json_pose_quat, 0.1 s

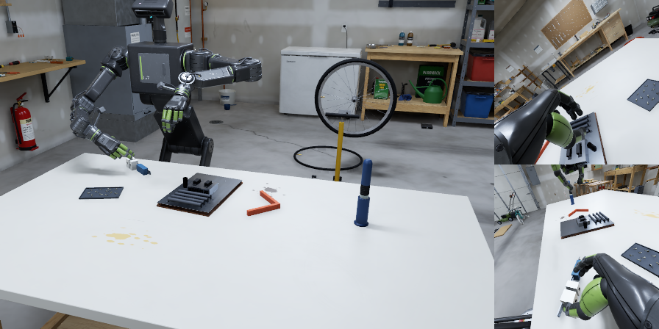R 439 21 839, -63 32 -70, 52 85 -8, 62, tips 15 9 124, 24 85 125, 6 85 126, -10 41 65, -21 39 59. L 534 282 995, 29 -2 -96, -95 -9 -29, 22, tips 15 -28 124, 24 -65 125, 6 -65 125, -10 -40 66, -21 -39 59. Base. Camera 2001 1032 1476, -89 -27 -36, -29 96 0
{"right": {"position": [0.439, 0.021, 0.839], "rotation": [0.380, -0.264, -0.884, -0.070], "gripper": 0.062, "thumb": [0.015, 0.009, 0.124], "index": [0.024, 0.085, 0.125], "middle": [0.006, 0.085, 0.126], "ring": [-0.010, 0.041, 0.065], "little": [-0.021, 0.039, 0.059]}, "left": {"position": [0.534, 0.282, 0.995], "rotation": [0.094, -0.728, 0.669, -0.113], "gripper": 0.022, "thumb": [0.015, -0.028, 0.124], "index": [0.024, -0.065, 0.125], "middle": [0.006, -0.065, 0.125], "ring": [-0.010, -0.040, 0.066], "little": [-0.021, -0.039, 0.059]}, "base": [0.000, 0.000, 0.000]}

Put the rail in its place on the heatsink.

{"right": {"position": [0.439, 0.020, 0.839], "rotation": [0.377, -0.263, -0.885, -0.071], "gripper": 0.063, "thumb": [0.015, 0.008, 0.124], "middle": [0.006, 0.086, 0.126]}, "left": {"position": [0.529, 0.263, 1.007], "rotation": [0.096, -0.673, 0.723, -0.125]}}
